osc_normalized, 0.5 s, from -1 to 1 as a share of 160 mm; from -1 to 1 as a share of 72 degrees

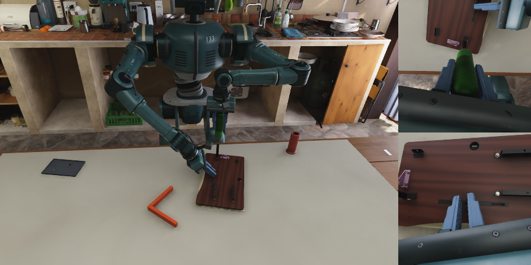R 448 46 791, 1 65 -76, 100 -1 0, 12. L 339 84 953, 0 0 -100, -21 -98 0, 32. Base. Camera 1277 -111 1543, -83 10 -55, 10 99 2

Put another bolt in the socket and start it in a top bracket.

[0.000, 0.000, 0.000, 0.000, 0.000, 0.000, 0.79, -0.001, 0.018, -0.004, 0.000, 0.000, 0.000, 1.00, 0.000, 0.000, 0.000]
